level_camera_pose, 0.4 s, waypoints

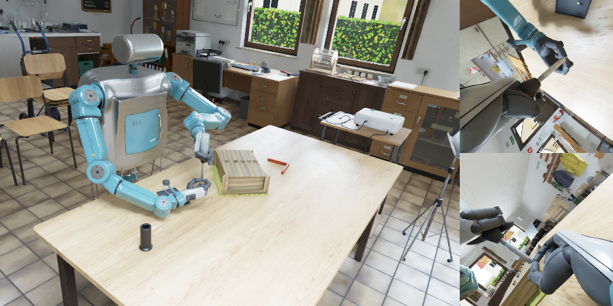R -49 715 1310, 23 -19 95, 97 -1 -24, 0, tips 17 38 106, 19 51 108, 6 44 66. L 1 601 1277, 86 29 -41, 49 -31 81, 0, tips 37 -65 102, 20 -34 73, 5 -34 71. Base. Camera 841, 4 40 91, 100 -10 0
R488679578523481595597499476000t500500500i500500500m500500500 L500650569586529459549469581000t500500500i500500500m500500500 B500500500

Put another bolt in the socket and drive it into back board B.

R488679578523482596597499476000t500503498i500497498 L500650570587529460548469582000t498495497i503491482m500492483
